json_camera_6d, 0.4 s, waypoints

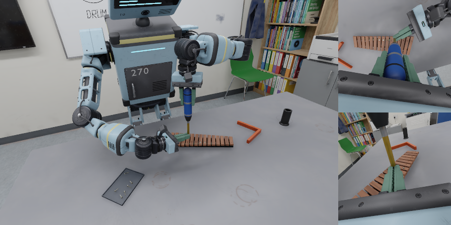R 79 107 814, 88 -17 45, 48 40 -78, 2. L 77 -44 732, 7 87 50, -96 -8 27, 33. Base. Camera 585, -7 -87 -49
{"right": {"position": [0.079, 0.107, 0.814], "rotation": [0.052, -0.899, -0.434, 0.477, 0.404, -0.780], "gripper": 0.002}, "left": {"position": [0.077, -0.044, 0.732], "rotation": [-0.276, 0.493, -0.825, -0.959, -0.082, 0.272], "gripper": 0.033}, "base": [0.000, 0.000, 0.000]}

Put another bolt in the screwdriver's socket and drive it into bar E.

{"right": {"position": [0.079, 0.108, 0.814], "rotation": [0.051, -0.899, -0.434, 0.478, 0.404, -0.780], "gripper": 0.016}, "left": {"position": [0.076, -0.044, 0.732], "rotation": [-0.277, 0.490, -0.827, -0.959, -0.082, 0.272], "gripper": 0.020}, "base": [-0.001, 0.000, 0.000]}
